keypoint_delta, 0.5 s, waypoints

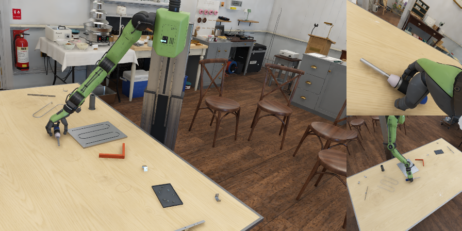R -522 879 1536, 3 100 -4, -92 1 -39, 57, tips 15 11 124, 24 83 125, 7 83 125, -10 40 66. Base. Camera 1657, 6 40 91, 99 -15 0

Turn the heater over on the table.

R503469501494501499494497500t500500500i500501501m500500500r500500500 B500500500
